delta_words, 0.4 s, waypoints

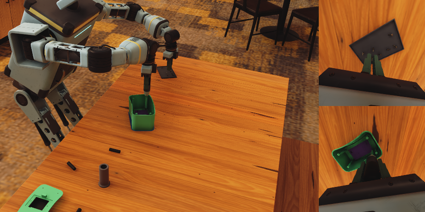R -6 986 1689, 1 100 1, 9 -1 100, 34. L 126 1118 2132, 0 100 0, 47 0 88, 7. Base. Camera 1923, 3 55 84, 100 -6 0

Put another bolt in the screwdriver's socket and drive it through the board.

R right 1 down 4 away 1 close 34 L right 0 open 2
